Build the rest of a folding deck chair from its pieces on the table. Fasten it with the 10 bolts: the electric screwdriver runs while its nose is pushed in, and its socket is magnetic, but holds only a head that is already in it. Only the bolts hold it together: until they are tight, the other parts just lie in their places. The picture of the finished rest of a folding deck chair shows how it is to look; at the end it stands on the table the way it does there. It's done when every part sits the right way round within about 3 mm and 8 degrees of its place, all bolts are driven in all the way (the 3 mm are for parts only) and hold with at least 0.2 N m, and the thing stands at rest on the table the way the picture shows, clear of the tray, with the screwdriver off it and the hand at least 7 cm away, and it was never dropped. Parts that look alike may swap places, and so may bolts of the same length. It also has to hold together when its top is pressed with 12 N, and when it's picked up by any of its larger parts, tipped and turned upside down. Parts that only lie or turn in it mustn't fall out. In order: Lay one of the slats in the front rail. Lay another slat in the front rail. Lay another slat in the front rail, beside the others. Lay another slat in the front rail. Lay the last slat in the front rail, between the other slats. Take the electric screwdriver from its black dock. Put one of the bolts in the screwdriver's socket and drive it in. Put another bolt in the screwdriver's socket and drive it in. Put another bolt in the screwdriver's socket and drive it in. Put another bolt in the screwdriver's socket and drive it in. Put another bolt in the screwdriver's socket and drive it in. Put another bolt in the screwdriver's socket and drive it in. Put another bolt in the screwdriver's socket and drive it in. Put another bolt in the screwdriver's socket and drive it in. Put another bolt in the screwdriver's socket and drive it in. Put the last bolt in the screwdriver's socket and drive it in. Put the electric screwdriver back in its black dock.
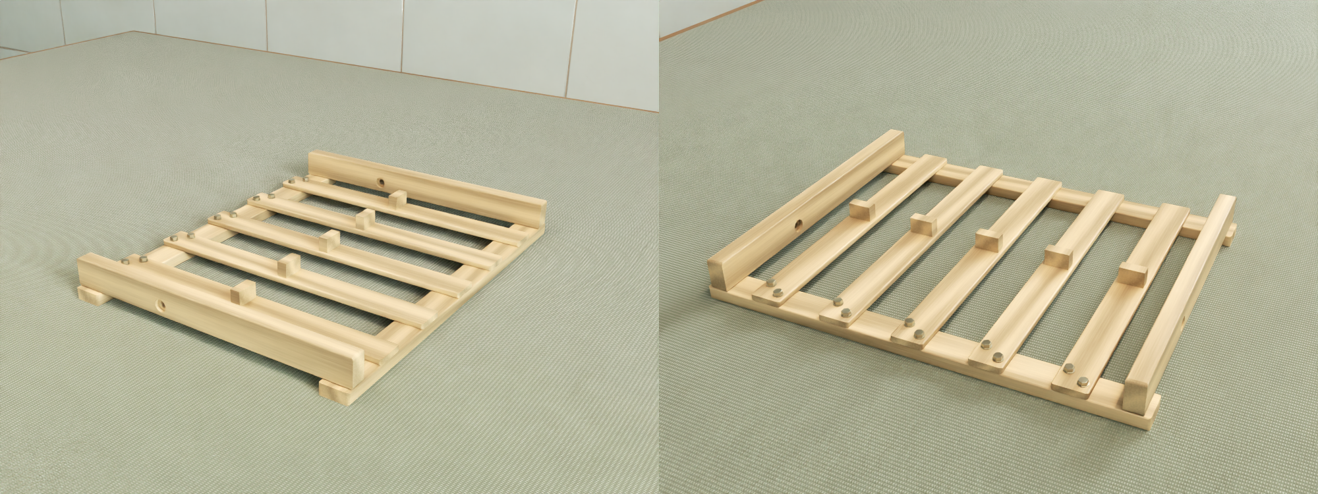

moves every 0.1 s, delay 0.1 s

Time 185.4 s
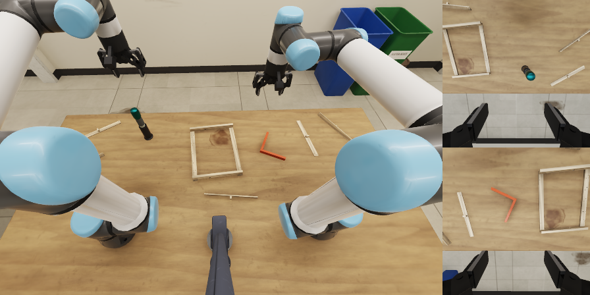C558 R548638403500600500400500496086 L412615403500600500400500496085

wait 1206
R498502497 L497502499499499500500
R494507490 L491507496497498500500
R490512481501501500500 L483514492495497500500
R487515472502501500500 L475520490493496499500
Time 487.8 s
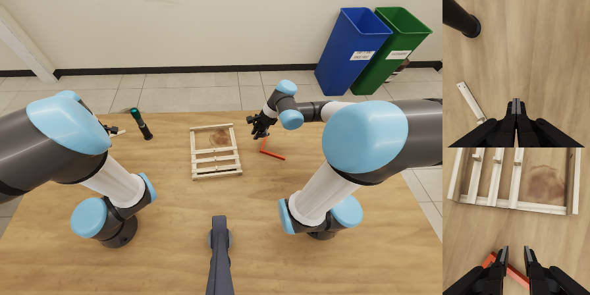C558 R541692390471595493475500597026 L363690374500600500504500400000

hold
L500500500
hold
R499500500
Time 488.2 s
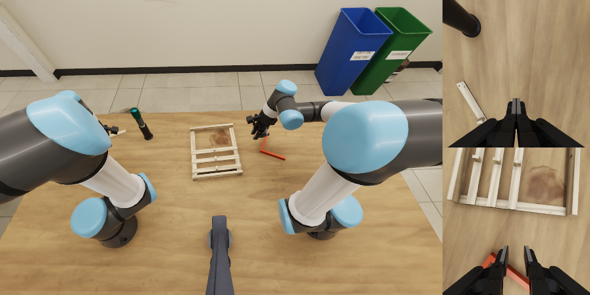C558 R540692390471595493475500597026 L363690374500600500504500400000

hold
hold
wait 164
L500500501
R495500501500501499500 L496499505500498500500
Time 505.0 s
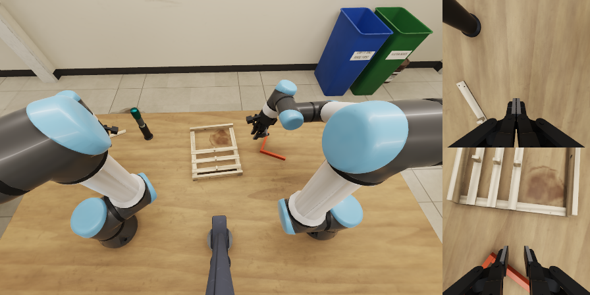C558 R540692390471595493475500597026 L363690374500600500504500400000

R488501501 L491499510500496500534
R503501504499500501500 L484500517500493499500
R529500509498498505500 L478502524500490499500
R546499511498497508500 L472501529500488500500
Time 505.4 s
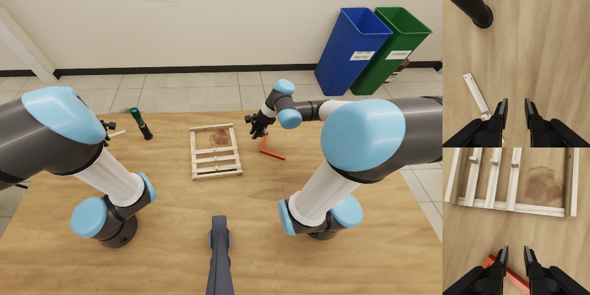C558 R543692392469595491475501597026 L356690381501600500515500401034

R551501509498497508500 L467500533500487500500
R552501510497497508500 L466500532500487500500
R553501512497496508500 L468502529500488500500
R552501513497496507500 L475507522501491501500
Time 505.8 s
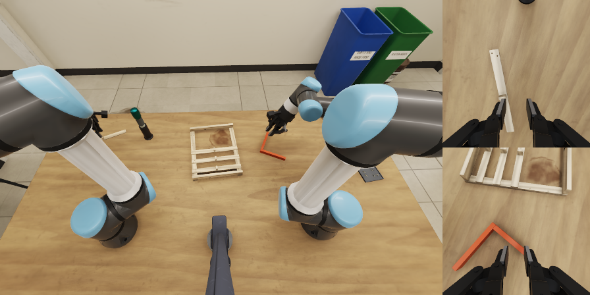C558 R563693396458590487471500596026 L344690393501600499531499405034

R550501514497497507500 L482515515501494501500
R549501515496497507500 L490517508501496500500
R551499515496496508500 L496514503500498500500
R550498513497496508500 L500508500
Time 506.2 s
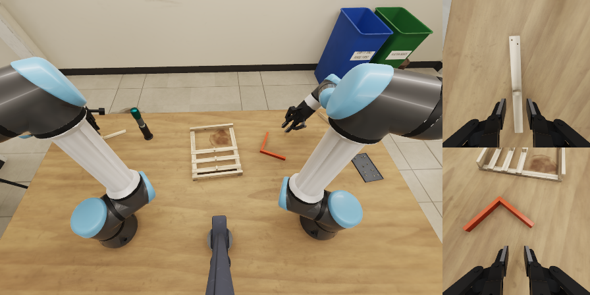C558 R585693402449584481466501594026 L337696399501600500540499408034

R548498512497496507500
R548498513496496507500
R549498514496496508500
R551499514496496508500
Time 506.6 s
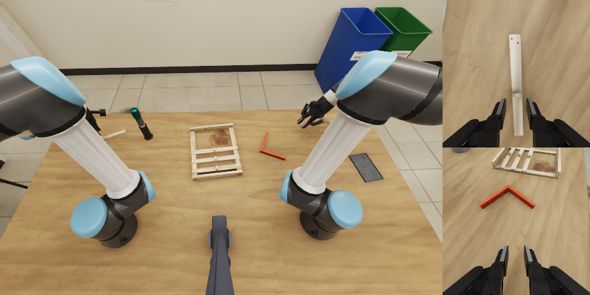C558 R606691408441577475461500592026 L337697399501600500540499408034

R551500513496497508500
R552501513495497508500
R552502512495496508500
R551503512496496507500
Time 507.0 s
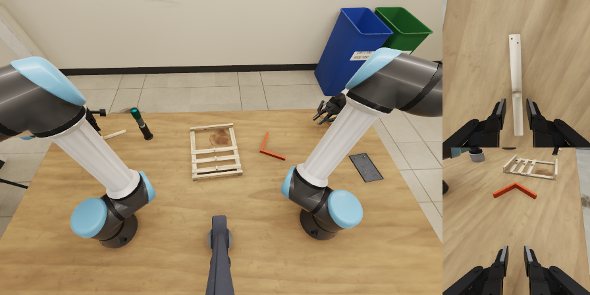C558 R628691414433567468457500590026 L337697399501600500539499408034

R550503513496496507500
R551502513495496508500
R551501513495496508500
R547502513495497508500
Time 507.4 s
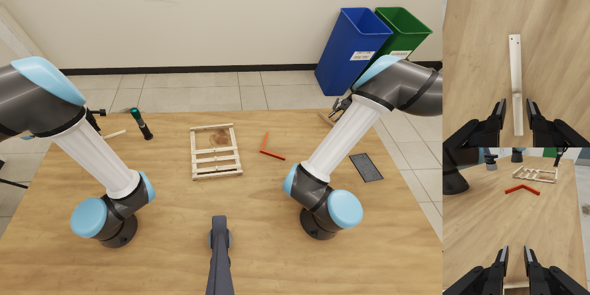C558 R650692419429558461452500588026 L337697399501600500539499408034

R543507512495497507500
R534517509496497506500
R519525504
R508527501
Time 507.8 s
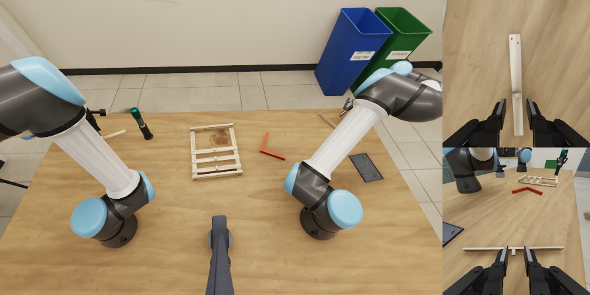C558 R667696424425549455449500586026 L337697399501600500539499408034

R503521501
R500512501
hold
hold
